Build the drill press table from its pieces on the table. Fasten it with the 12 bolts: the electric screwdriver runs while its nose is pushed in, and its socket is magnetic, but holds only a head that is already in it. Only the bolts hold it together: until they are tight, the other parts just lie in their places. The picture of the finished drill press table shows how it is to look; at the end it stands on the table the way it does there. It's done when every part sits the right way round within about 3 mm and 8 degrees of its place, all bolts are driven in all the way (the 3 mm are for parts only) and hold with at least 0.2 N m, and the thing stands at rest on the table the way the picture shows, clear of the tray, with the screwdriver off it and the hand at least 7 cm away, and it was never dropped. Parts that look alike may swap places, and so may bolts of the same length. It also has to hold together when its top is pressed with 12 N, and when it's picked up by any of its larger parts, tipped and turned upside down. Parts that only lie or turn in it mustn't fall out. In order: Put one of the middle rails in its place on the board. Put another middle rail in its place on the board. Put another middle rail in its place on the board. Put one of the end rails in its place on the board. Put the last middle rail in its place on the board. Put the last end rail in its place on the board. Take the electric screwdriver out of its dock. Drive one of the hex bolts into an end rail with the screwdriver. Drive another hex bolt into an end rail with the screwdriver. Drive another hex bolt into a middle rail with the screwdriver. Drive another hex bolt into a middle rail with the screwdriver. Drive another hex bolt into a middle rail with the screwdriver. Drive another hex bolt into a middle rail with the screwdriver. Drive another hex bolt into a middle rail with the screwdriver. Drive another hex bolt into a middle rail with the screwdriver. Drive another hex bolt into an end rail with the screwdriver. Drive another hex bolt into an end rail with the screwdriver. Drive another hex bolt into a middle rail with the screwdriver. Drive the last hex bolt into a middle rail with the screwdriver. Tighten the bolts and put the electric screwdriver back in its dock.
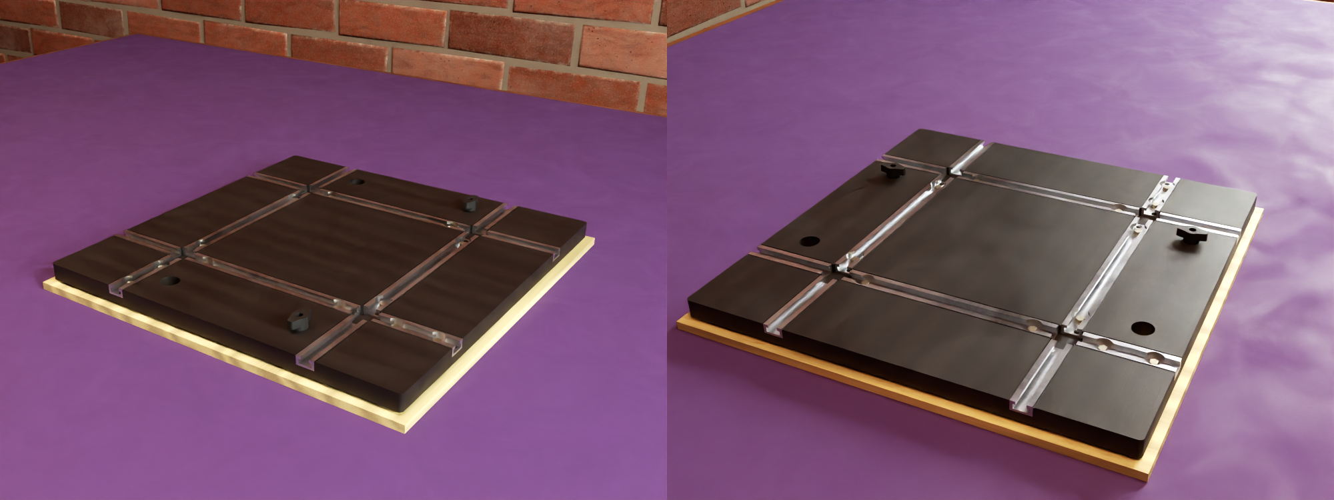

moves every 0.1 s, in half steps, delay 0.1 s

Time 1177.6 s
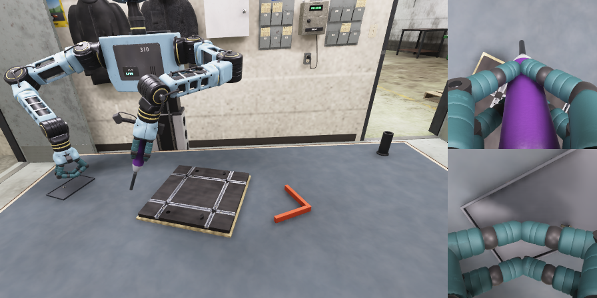C527 R341629453505600497423502436000t519494608i519505607m481505608r481495607e291538502 L429585414459591507481483597000t521506628i519491629m481490630r481514631e505530465

R502498509500572500500 L472516547522472529500
R503498507500570500500 L469520549522474529500
R501496504500570500500 L468524546524474530500
R501498506500570500500 L467528548524474530500
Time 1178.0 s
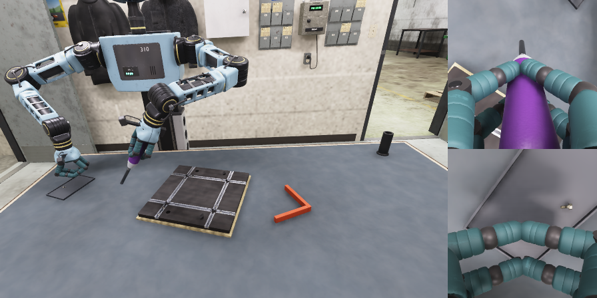C527 R341629454503600495404502472000t519494608i519505607m481505608r481495607e291538503 L424588422443582510470468590000t521506628i519491629m481490630r481514631e510534470

R501498506500572500500 L467530548526476530500
R501498506500572500500 L467532548527476528500
R503498507500572500500 L466534546529478529500
R503498507500570500500 L463536548529478529500
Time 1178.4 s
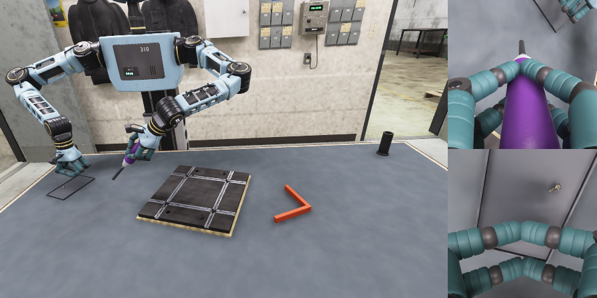C527 R341628455501600494401502513000t519494608i519505607m481505608r481495607e291539504 L418593429429570512464450579000t521505628i519491629m481490630r481514631e512541474

R503498507500570502500 L463538549529480529500
R501498506500570502500 L461542551531482529500
R503496507500572500500e503502495 L459544551531482527500
R503496507500572500500 L457548550531484527500
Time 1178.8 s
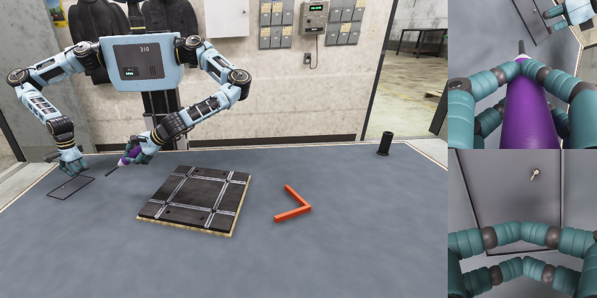C527 R341628456498600494414501552000t519494608i519505607m481505608r481495607e291540504 L411599437418555514466432564000t521505628i519491629m481490630r481514631e513548478

R503498507500572500500 L455548548531484527500
R503498507500572500500 L453548547531486527500
R503498507500570500500 L453544549532488525500
R503498507500570500500 L454540545528490522500
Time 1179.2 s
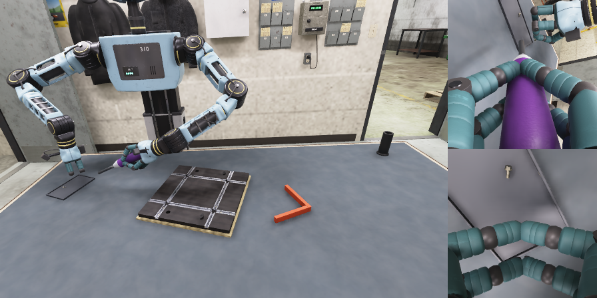C527 R342628457496600495443502582000t519494608i519505607m481505608r481495607e292540503 L403607444409539516472416547000t521505628i519491629m481490630r481514631e509558483

R501498506500570500500 L455538540525492519500e464546517
R501498506500570500500 L459532530519494514500
R501498506500568500500 L463524523514496511500
R503498505500560500500 L470516514
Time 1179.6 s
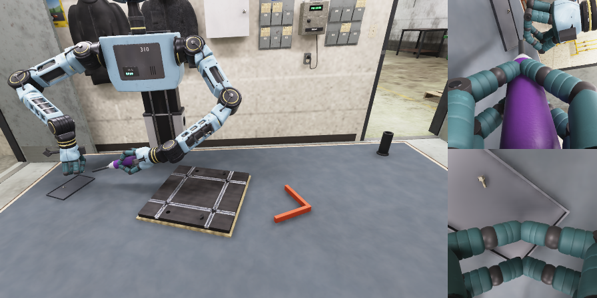C527 R342628458494600497480502598000t519494608i519505607m481505608r481495607e292542504 L396613450405527516480408534000t521505628i519491629m481490630r481514631e503567486

R503498505500550502500 L478508510
R502498502500538502500 L485504505
R502498502500526500500 L489500506
R502498502500514500500
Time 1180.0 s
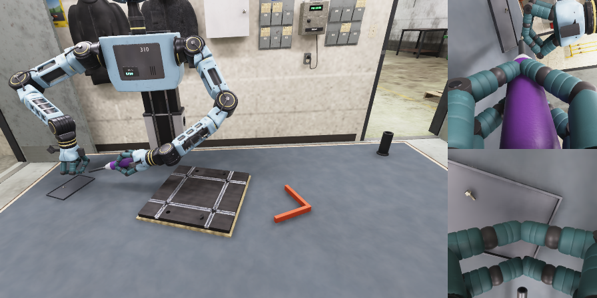C527 R343628458493600499508502600000t519494608i519505607m481505608r481495607e292543504 L392615452404525516481407532000t521505628i519491629m481490630r481514631e499569487

hold
hold
hold
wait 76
L502498502494502501500
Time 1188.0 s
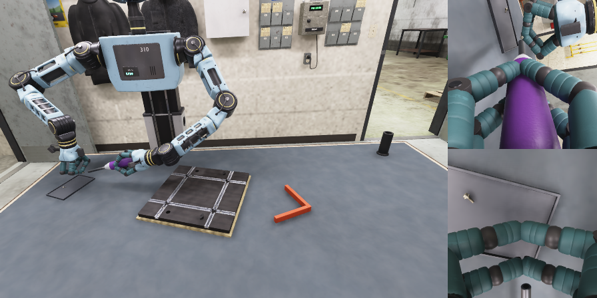C527 R343628458493600499512502599000t519494608i519505607m481505608r481495607e293543504 L391615452404525516481407532000t521505628i519491629m481490630r481514631e499570487

L502498502485504503500
L500496502473508502500
L500496500464510505500
L500496500464510505500
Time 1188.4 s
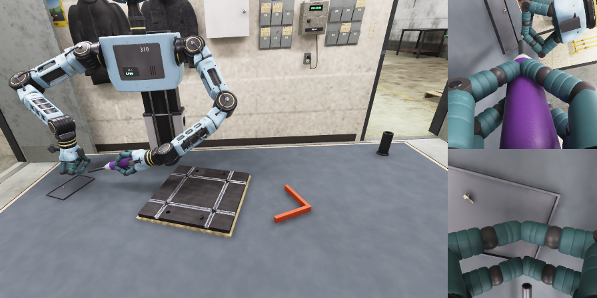C527 R343628458493600499512502599000t519494608i519505607m481505608r481495607e293543504 L391615452405525516483410541000t521505628i519491629m481490630r481514631e499570487

L502498502471508504500
L502498502481506502500
hold
hold
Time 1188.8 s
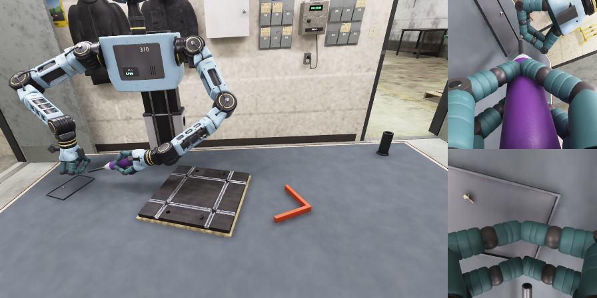C527 R343628458493600499512502599000t519494608i519505607m481505608r481495607e293543504 L391615452405526517487418555000t521505628i519491629m481490630r481514631e499570487

hold
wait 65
R504500503501502496500
R509500504499504494500
R513500505500506490500
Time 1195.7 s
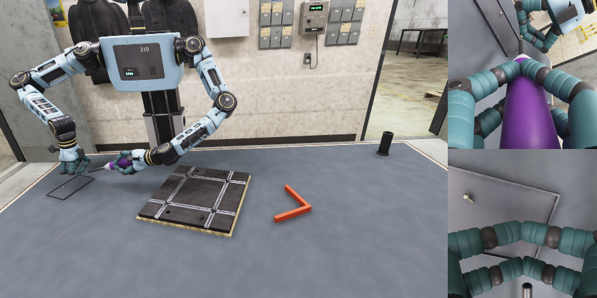C527 R343628458494600499512501599000t519494608i519505607m481505608r481495607e292543504 L391615452405526517487418556000t521505628i519491629m481490630r481514631e499570487

R515500505501508488500
R515500505501508488500
R515500505501508488500
R513500505500506490500
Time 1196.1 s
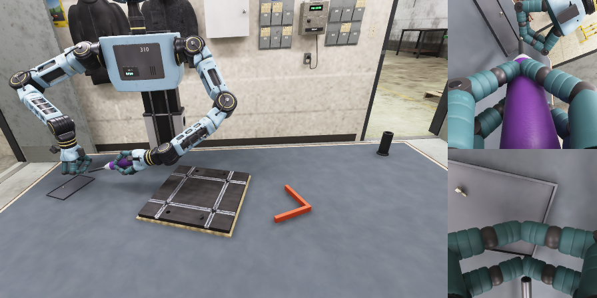C527 R345628459500600500516500599000t519494608i519505607m481505608r481495607e292543505 L391615452405526517487418556000t521505628i519491629m481490630r481514631e499570487

R514500503
R510498502
R508498502
R506496501
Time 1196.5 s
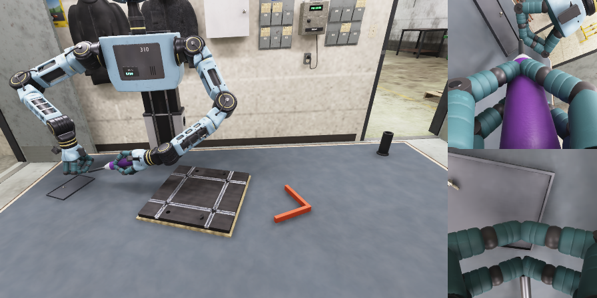C527 R347628459504600500519499598000t519494608i519505607m481505608r481495607e292543505 L391615452405526517487418556000t521505628i519491629m481490630r481514631e499570487

R506496501
R506498501
R506498501
hold
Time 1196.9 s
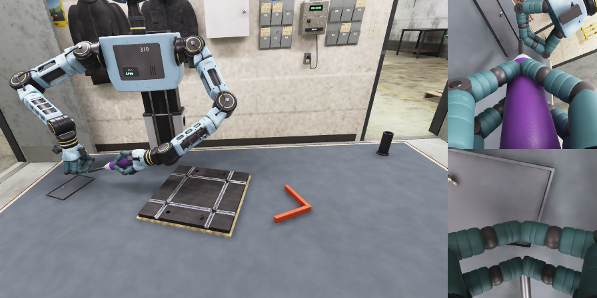C527 R348628459505600500519499598000t519494608i519505607m481505608r481495607e292543505 L391615452405526517487418556000t521505628i519491629m481490630r481514631e499570487

R504498503
R504498503
hold
hold
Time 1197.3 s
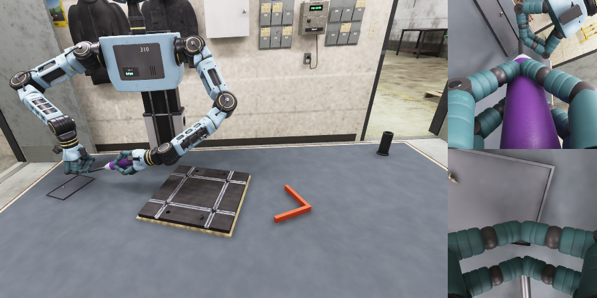C527 R349628459505600500519499598000t519494608i519505607m481505608r481495607e292543505 L391615452405526517487418556000t521505628i519491629m481490630r481514631e499570487

hold
hold
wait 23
Ri500492494m500491492r500508494
Rt500504497i500494496m500493494r500506496
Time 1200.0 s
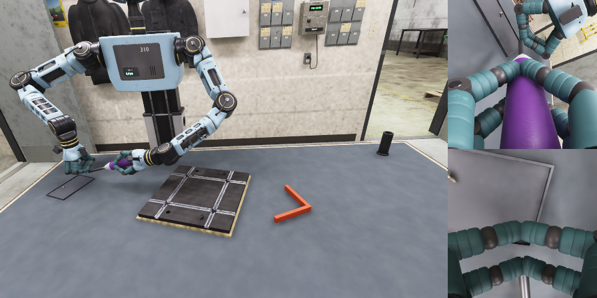C527 R349628459505600500519499598000t519494608i519505607m481505609r481495607e292543505 L391615452405526517487418556000t521505628i519491629m481490630r481514631e499570487

Rt500503498i500495497m500495495r500505497
Ri500496497m500495496r500504497
Rt500502499i500497498m500496497r500504498
R498500502m500497497r500503498
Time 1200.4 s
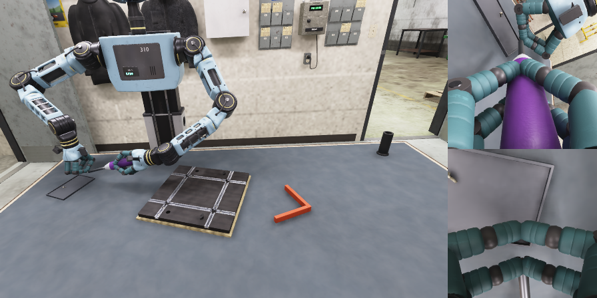C527 R349628459505600500519499598000t519494608i519505608m481505608r481495608e292543505 L391615452405526517487418556000t521505628i519491629m481490630r481514631e499570487

R496500501
R491500502i500497498m500497498r500503498
R489502504
R487502503t500502499r500503499
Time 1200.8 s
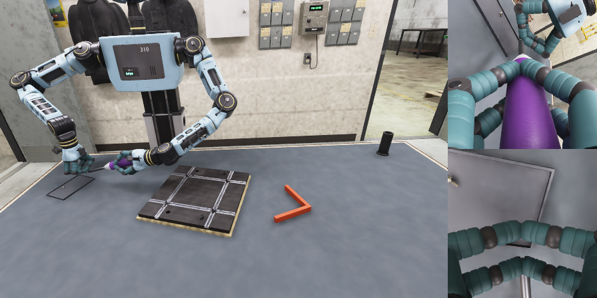C527 R348628459505600500519499598000t519494608i519505608m481505608r481495608e292543505 L391615452405526517487418556000t521505628i519491629m481490630r481514631e499570487

R485502503
R485500501r500502499
R486500499
R488498499m500497498
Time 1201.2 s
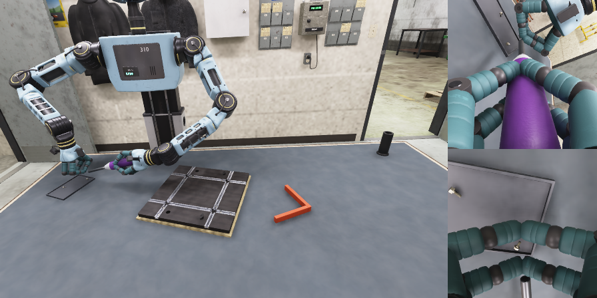C527 R345628459505600500519499598000t519493609i519505608m481505608r481495608e291542506 L391615452405526517487418556000t521505628i519491629m481490630r481514631e499570487

R490498500
hold
hold
hold
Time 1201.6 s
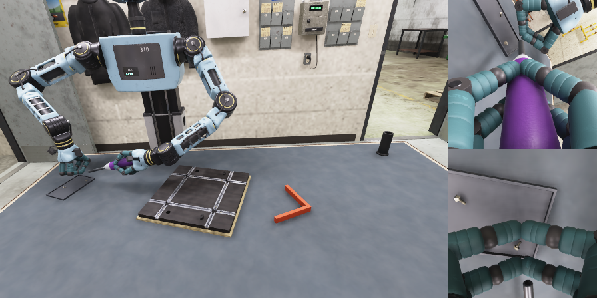C527 R343628459505600500519499598000t519493609i519505608m481505608r481495608e291541507 L391615452405526517487418556000t521505628i519491629m481490630r481514631e499570487

hold
hold
hold
hold
hold
hold
hold
hold
hold
hold
hold
hold
hold
hold
hold
hold
hold
hold
hold
hold
Rt500503498i500496497m500496497r500504497
Rt500505496i500492494m500493494r500507494
Rt500507495i500490492m500490492r500510492
Rt500507495
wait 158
L502496502
L508492502496500497500
L518484502495500495500
L535474501492502490500
L553462501489504485500
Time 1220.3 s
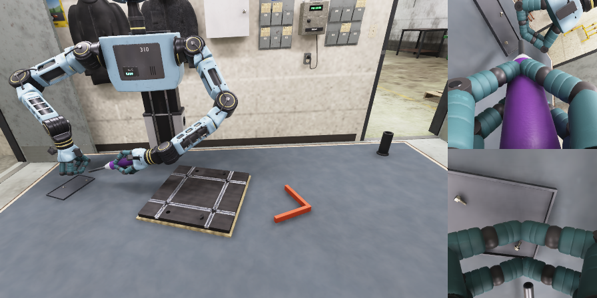C527 R343628459505600500519499598000t519494608i519505608m481504608r481496607e291541507 L392614452405528516486419557000t521505628i519491629m481490630r481514631e500570487

L572450499486504479500
L589440496483506474500e580416490
L599432496480508469500
L603428495478510467500
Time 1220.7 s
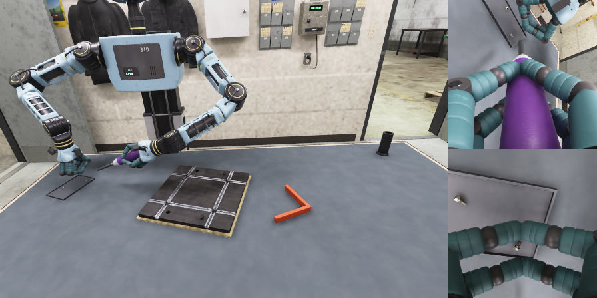C527 R343628459505600500519499598000t519494608i519505608m481504608r481496607e291541507 L402607451410540516478426563000t521505628i519491629m481490630r481514631e511560486

R502496502 L605430496479512465500
R500494500 L607432498479514463500
R500486500t500505496i500493494m500493494r500506495 L607430498480514461500
R500478500t500500499i500499498m500500498r500500499 L608430500480516459500
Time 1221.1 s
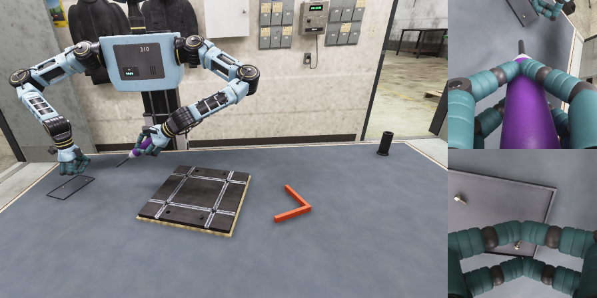C527 R344628459505600500519499598000t519494608i519505608m481504608r481496607e291541507 L420597450420558514469440573000t521505628i519491629m481491630r481514631e523544488

R502468502t500495501i500505501m500505501r500494501 L610430501478518459500
R501462504t500495501i500506501m500506501r500494501 L611434499478518457500
R501456504r500495502 L613436499479520455500
R501454504r500497501 L613440499481522453500
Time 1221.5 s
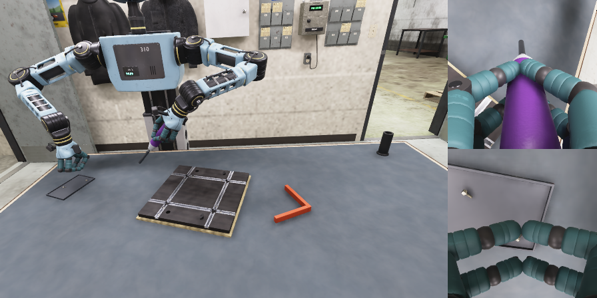C527 R344624459505600500519500598002t519490609i519508608m481508608r481492608e290539508 L438586450437577512464457583000t521505628i519491629m481491630r481514631e531533493

R500456502 L615446500482524449500
R500462500 L615452498482526447500
R500472502 L615460500485526446500
R500480502 L615466500487528446500
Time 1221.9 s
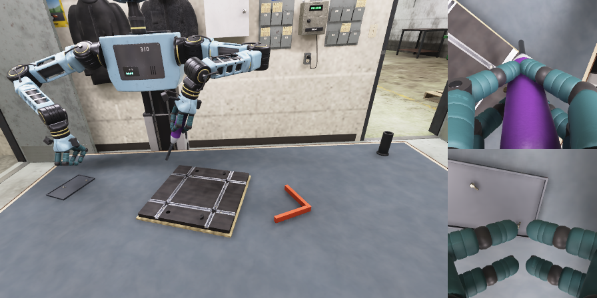C527 R344616459505600500519500598006t519489609i519511609m481511609r481489609e289537509 L457578450462592509466477591000t521505628i519491629m481491630r481514631e534526498

R498488502 L606472502490526449500
L594478501491524453500
L573484503494518462500
L554488503496514471500
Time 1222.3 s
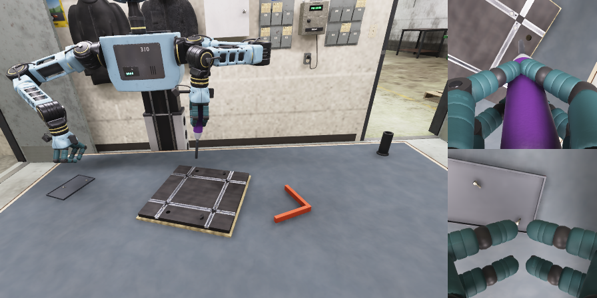C527 R344614459505600500519499598006t519489609i519511609m481511609r481489609e288536509 L476574450491599505476493597000t521505628i519491629m481491630r481514631e535523501

L535492501
hold
L506496501501502496500
hold
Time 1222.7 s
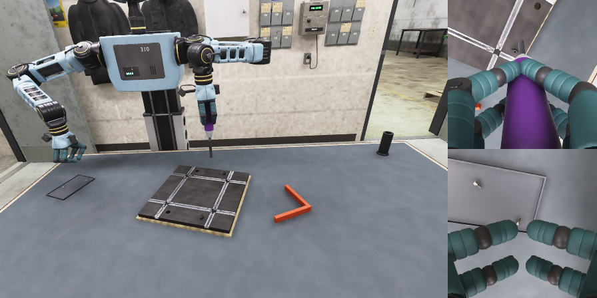C527 R344614459505600500519499598006t519489609i519511609m481511609r481489609e288536509 L483573450503600503481497598000t521505628i519491629m481491630r481514631e536522502

hold
hold
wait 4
B500501501
B501508505
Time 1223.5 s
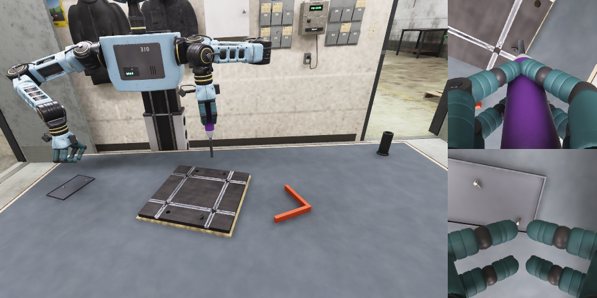C527 R344614459505600500519499598006t519489609i519511609m481511609r481489609e288536509 L483573450504600504482497598000t521505628i519491629m481491630r481514631e535522502

B502520512
B503532519
B504542525
R510496502 B504551530
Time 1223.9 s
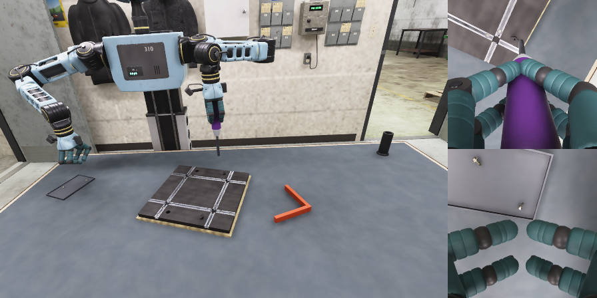C527 R353614456505600500515499599006t519489609i519511609m481511609r481489609e297536504 L493572451504600504479497598000t521505628i519491629m481491630r481514631e545522505

B504557534
B505560537
B505561537
B504559536
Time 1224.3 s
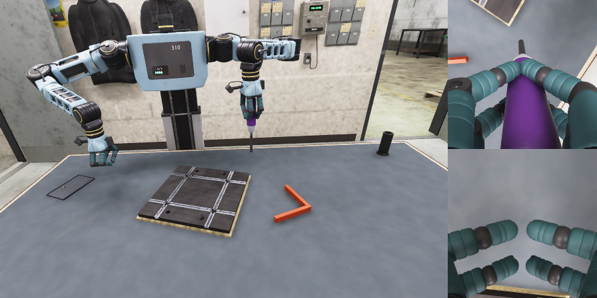C527 R387614448505600500505499600006t519489609i519511609m481511609r481489609e326536491 L527573457503600504469497595000t521505628i519491629m481491630r481514631e572522516

B504555533
B504548529
B503539523
B503527517
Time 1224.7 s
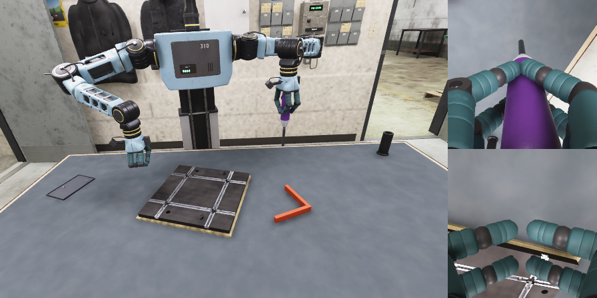C527 R422614444504600501495499600006t519489609i519511609m481511609r481489609e355536480 L560573467503600505459497591000t521505628i519491629m481491630r481514631e597522530

B502515509
B501507504
B504510506
B509521514
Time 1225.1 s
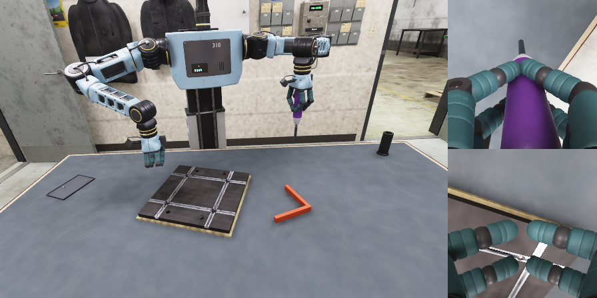C527 R433614443504600501492499600006t519489609i519511609m481511609r481489609e366535477 L570573471503600505456497590000t521505628i519491629m481491630r481514631e606523535

B513534522
B516544528
B519552533
B521557536
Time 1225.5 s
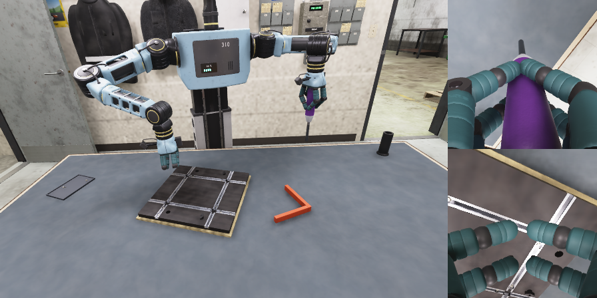C527 R452614439505600501486499599006t519489609i519511609m481511609r481489609e384536469 L588573475503600505451497587000t521505628i519491629m481491630r481514631e620522542

B521559538
B520558537
B519554535
B518548531
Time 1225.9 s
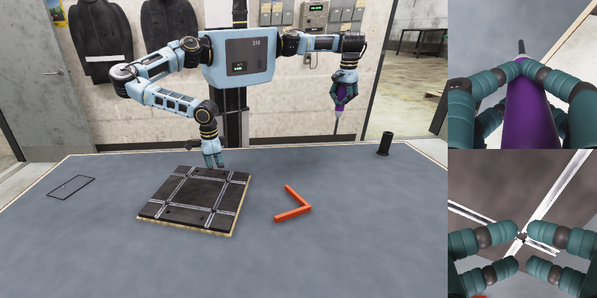C527 R491614435504600502475499597006t519489609i519511609m481511609r481489609e419536457 L621573486502600505442497581000t521505628i519491629m481491630r481514631e646522556

B515540525
B511529518
B506516511
hold
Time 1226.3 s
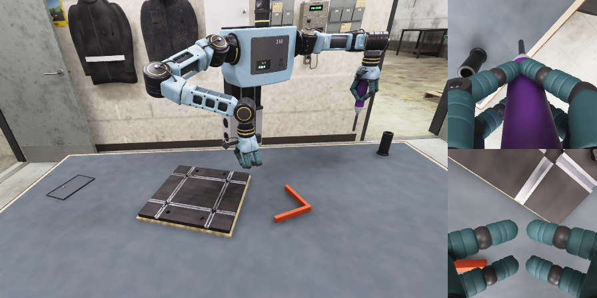C527 R519614435503600502467499595006t519489609i519511609m481511609r481489609e445535451 L645573496501600505435497576000t521505628i519491629m481491630r481514631e663522567

hold
hold
hold
hold
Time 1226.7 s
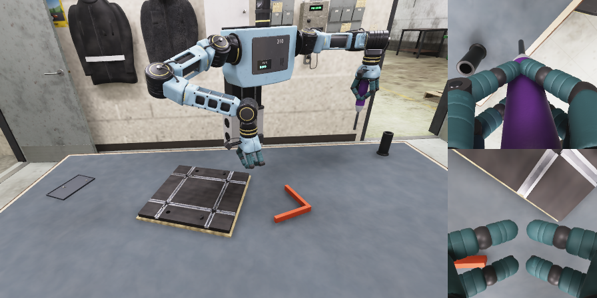C527 R519614435504600502467499594006t519489609i519511609m481511609r481489609e447535451 L645573497502600505435497576000t521505628i519491629m481491630r481514631e665522568

hold
hold
hold
hold
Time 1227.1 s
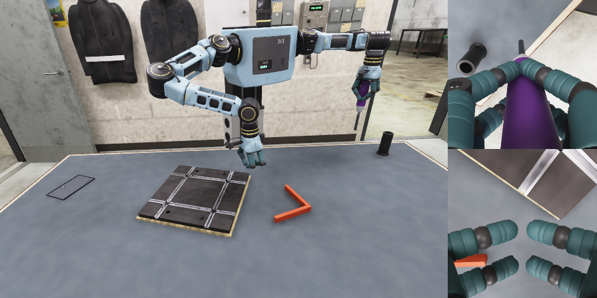C527 R520614435504600502467499594006t519489609i519511609m481511609r481489609e447536450 L646573497501600505435497576000t521505628i519491629m481491630r481514631e665522568

hold
hold
hold
hold
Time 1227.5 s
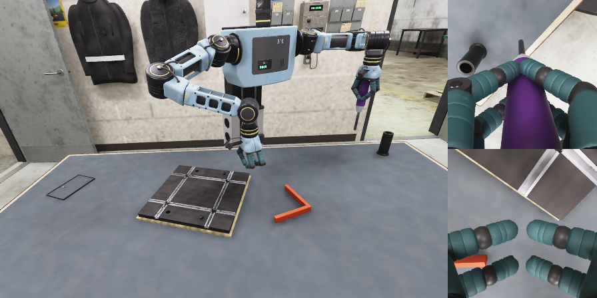C527 R520614435504600502467499594006t519489609i519511609m481511609r481489609e447536450 L646573497501600505435497576000t521505628i519491629m481491630r481514631e665522568

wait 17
L500496500
L509492498
L520488492
L536482483
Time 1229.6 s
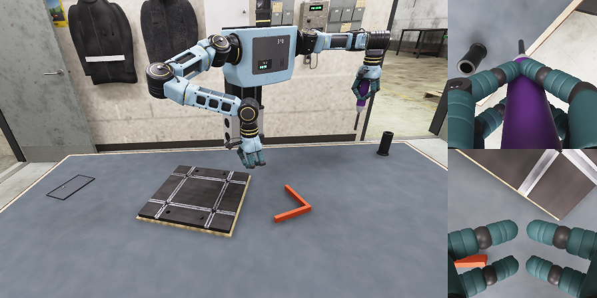C527 R520614435504600502467499594006t519489609i519511609m481511609r481489609e447536450 L646573496501600505435497576000t521505628i519491629m481491630r481514631e665522568

L552476476
L571466466
L584460460
L591460456
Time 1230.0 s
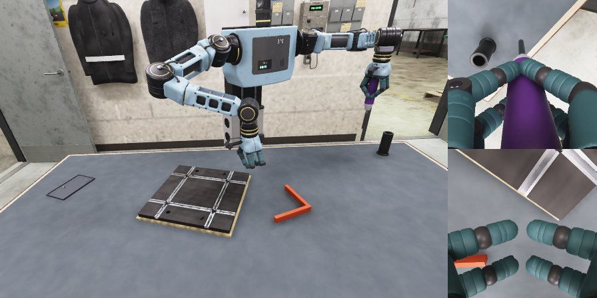C527 R520614435504600502467499594006t519489609i519511609m481511609r481489609e447536450 L654570493501600505435497576000t521505628i519491629m481491630r481514631e665522565

L589468457
L575484465
L559498473
L539510482
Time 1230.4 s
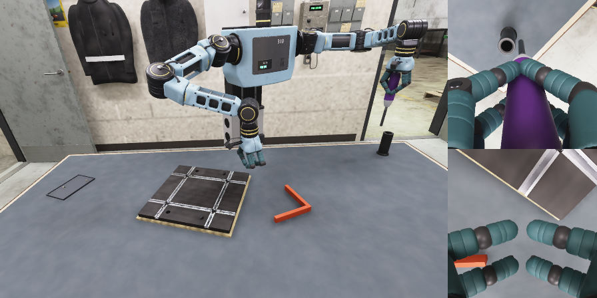C527 R520614435504600502467499594006t519489609i519511609m481511609r481489609e447536450 L669565485500600506435496576000t521505628i519491629m481491630r481514631e666523558

L523518488
L511518494
L504516499
hold
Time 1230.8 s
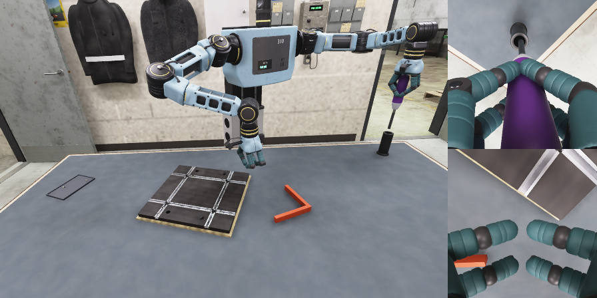C527 R520614435504600502467499594006t519489609i519511609m481511609r481489609e447536450 L674567482501600506435496576000t521505628i519491629m481491630r481514631e666524555

hold
hold
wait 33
L497500504
L499504504
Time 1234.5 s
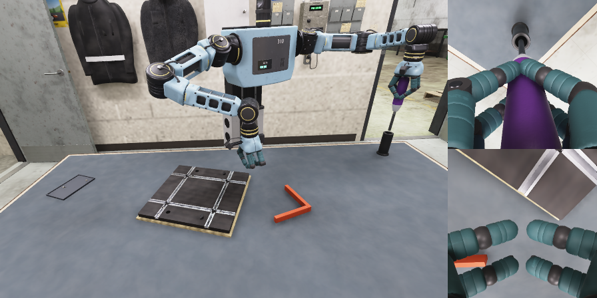C527 R520614435504600502467499594006t519489609i519511609m481511609r481489609e447536450 L675569482501600505435497576000t521505628i519491629m481491630r481514631e666524555

L501512504
L501520504
L501530504
L499540504
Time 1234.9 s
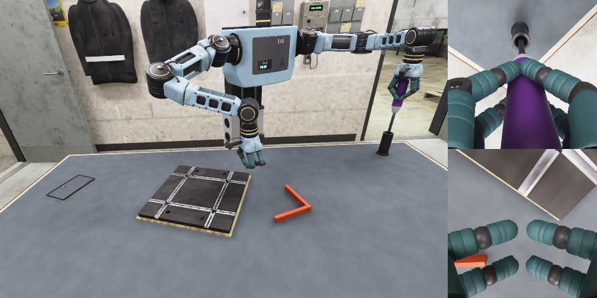C527 R520614435504600502467499594006t519489609i519511609m481511609r481489609e447536450 L675571483501600505435497576000t521505628i519491629m481491630r481514631e666524556

L499552504
L499562504
L499570504
L497570504e498512500
